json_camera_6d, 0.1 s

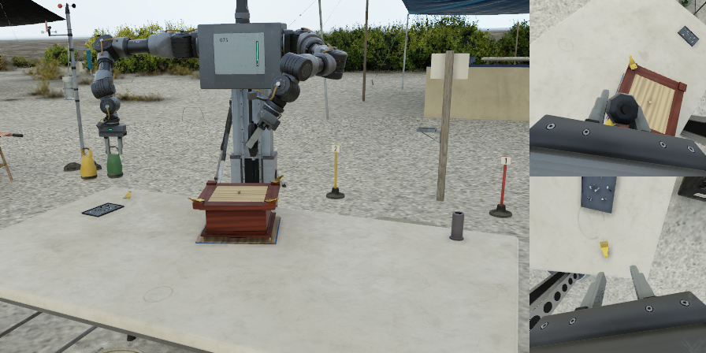R -669 -109 2379, 2 97 26, -100 0 10, 43. L -48 -110 1740, -55 82 16, -9 -25 96, 31. Base. Camera 698, -2 -97 -26
{"right": {"position": [-0.669, -0.109, 2.379], "rotation": [-0.096, 0.258, -0.961, -0.995, -0.004, 0.099], "gripper": 0.043}, "left": {"position": [-0.048, -0.110, 1.740], "rotation": [-0.828, -0.519, -0.213, -0.089, -0.254, 0.963], "gripper": 0.031}, "base": [0.000, 0.000, 0.000]}

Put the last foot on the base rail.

{"right": {"position": [-0.654, -0.060, 2.385], "rotation": [-0.122, 0.258, -0.958, -0.992, -0.011, 0.124], "gripper": 0.043}, "left": {"position": [-0.049, -0.110, 1.739], "rotation": [-0.828, -0.519, -0.213, -0.089, -0.254, 0.963], "gripper": 0.000}, "base": [0.000, 0.000, 0.000]}
